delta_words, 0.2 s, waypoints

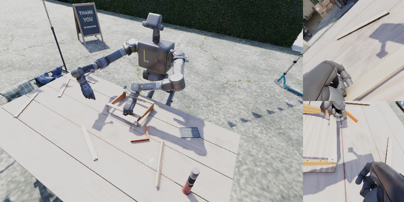R -425 821 993, 12 96 26, 51 16 -84, 28, tips 17 17 107, 16 76 108, 6 44 74, -10 40 66, -21 39 60. L -134 877 868, 3 100 -2, 52 0 86, 13, tips 17 -26 107, 18 -64 108, 6 -44 70, -10 -41 62, -21 -39 56. Base. Camera 948, 3 65 76, 100 -5 0

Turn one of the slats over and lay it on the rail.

R right 0 close 1i500500500m500500500r500500500l500500500 L right 7 near 4 tipaway 0 close 2t499500500i500502499m500500500r500500501l500500500 B500500500
